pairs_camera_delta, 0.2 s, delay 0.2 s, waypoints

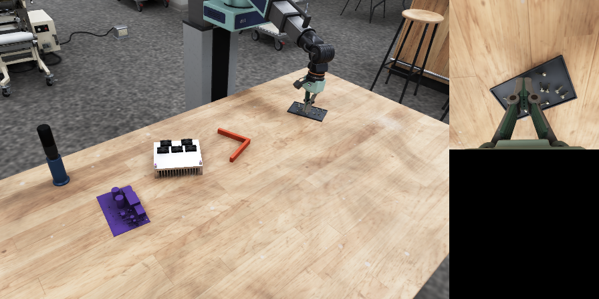R 335 -166 1370, -10 83 55, -60 -49 63, 0. Base. Camera 723, 4 -79 -61

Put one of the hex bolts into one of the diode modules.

position x=+1 y=+5 z=+6 rotation rx=+0.3 ry=-0.5 rz=+0.5 grip=+1 | base forward=+0 left=-1 turn_left=+0.0
